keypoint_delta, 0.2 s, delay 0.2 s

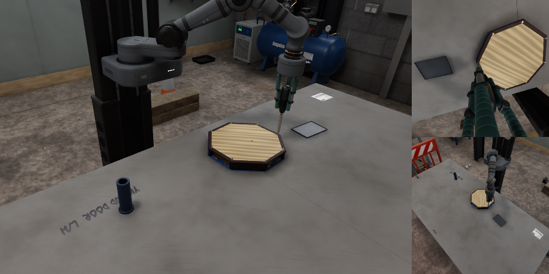R 335 535 1150, 0 100 2, -40 2 -92, 35. Base. Camera 715, 2 52 85, 100 -4 0

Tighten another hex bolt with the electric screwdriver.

R499507500497500492504499509 B500500500
